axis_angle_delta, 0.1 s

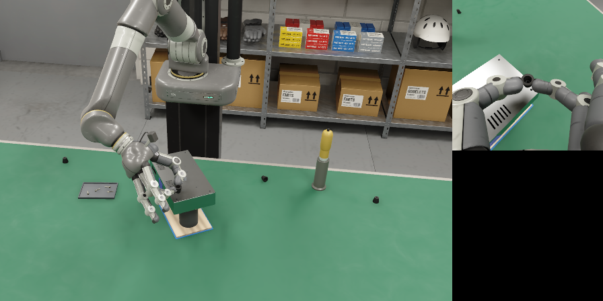R 676 76 174, 23 81 -54, 96 -29 -4, 12, tips 0 -19 158, 30 102 173, 0 16 160, -30 103 172. Base. Camera 1731 296 1031, -82 -7 -56, -11 99 3

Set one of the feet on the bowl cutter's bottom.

position: -0.1 0.0 -0.2; rotation: 0.00 -0.11 -0.99 0.4; gripper: 0.0; thumb: 0.0 0.2 -0.1; index: 0.0 -0.1 0.0; middle: 0.0 -0.3 -0.2; ring: 0.0 -0.1 0.0
